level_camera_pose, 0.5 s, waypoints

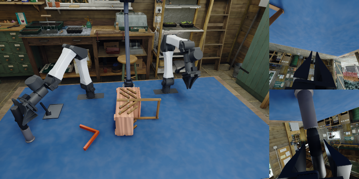R -565 606 599, -44 32 -84, 89 0 -46, 58. L 345 533 842, 14 82 -56, 97 -1 24, 13. Camera 744, 1 55 83, 100 -2 0
R359651400456532416589500454058 L586633461514582444597499524013

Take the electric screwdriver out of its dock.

R359651399457532416589499454025 L586633461514582444597499524004
